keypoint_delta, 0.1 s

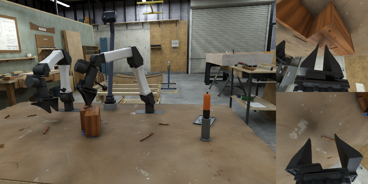R -516 336 1111, 19 95 -25, 80 -30 -51, 75. L -283 282 1038, -33 90 -29, 71 3 -70, 21. Camera 419, -1 21 98, 100 3 0

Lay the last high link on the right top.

R473503521476496505465509484 L528477483494496487475493521
